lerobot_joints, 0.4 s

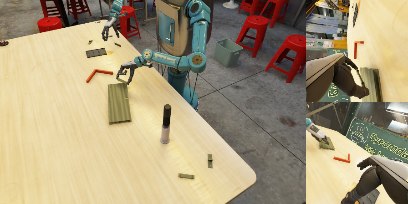R joints 83 74 -93 127 48 -31 56, 468 -204 133, 7 34 -94, 92 33 19, 96, tips 15 -12 123, 21 106 124, 4 106 125. L joints 46 47 -59 112 13 -46 -1, 564 188 58, 61 27 -75, -50 86 -9, 43, tips 15 -7 125, 15 -85 126, 6 -45 63. Torso joints 254. Base. Camera 883 1118 833, -35 -61 -71, -87 49 1
{"right_j1.pos": 83.1, "right_j2.pos": 74.3, "right_j3.pos": -93.3, "right_j4.pos": 127.3, "right_j5.pos": 47.7, "right_j6.pos": -30.7, "right_j7.pos": 56.5, "right_grip.pos": 100, "right_thumb_x.pos": 15.1, "right_thumb_y.pos": -12.0, "right_thumb_z.pos": 123.1, "right_index_x.pos": 21.2, "right_index_y.pos": 105.7, "right_index_z.pos": 124.2, "right_middle_x.pos": 4.1, "right_middle_y.pos": 106.2, "right_middle_z.pos": 125.3, "left_j1.pos": 45.5, "left_j2.pos": 47.3, "left_j3.pos": -59.4, "left_j4.pos": 111.9, "left_j5.pos": 13.4, "left_j6.pos": -45.8, "left_j7.pos": -1.5, "left_grip.pos": 45, "left_thumb_x.pos": 15.5, "left_thumb_y.pos": -6.9, "left_thumb_z.pos": 124.7, "left_index_x.pos": 15.4, "left_index_y.pos": -85.4, "left_index_z.pos": 125.7, "left_middle_x.pos": 6.4, "left_middle_y.pos": -45.0, "left_middle_z.pos": 62.7, "t1.pos": 254.5, "forward.pos": 0.0, "left.pos": 0.0, "turn_left.pos": 0.0}

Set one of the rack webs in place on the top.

{"right_j1.pos": 83.0, "right_j2.pos": 74.3, "right_j3.pos": -93.3, "right_j4.pos": 127.3, "right_j5.pos": 47.6, "right_j6.pos": -30.6, "right_j7.pos": 56.5, "right_grip.pos": 100, "right_thumb_x.pos": 15.0, "right_thumb_y.pos": -11.9, "right_thumb_z.pos": 123.1, "right_index_x.pos": 21.2, "right_index_y.pos": 105.6, "right_index_z.pos": 124.3, "right_middle_x.pos": 4.0, "right_middle_y.pos": 106.1, "right_middle_z.pos": 125.3, "left_j1.pos": 52.2, "left_j2.pos": 48.0, "left_j3.pos": -58.8, "left_j4.pos": 106.4, "left_j5.pos": 33.2, "left_j6.pos": -45.3, "left_j7.pos": 0.8, "left_grip.pos": 29, "left_thumb_x.pos": 15.3, "left_thumb_y.pos": -15.4, "left_thumb_z.pos": 124.7, "left_index_x.pos": 15.1, "left_index_y.pos": -77.1, "left_index_z.pos": 125.6, "left_middle_x.pos": 6.4, "left_middle_y.pos": -45.0, "left_middle_z.pos": 62.6, "t1.pos": 254.7, "forward.pos": 0.1, "left.pos": 0.1, "turn_left.pos": 0.0}
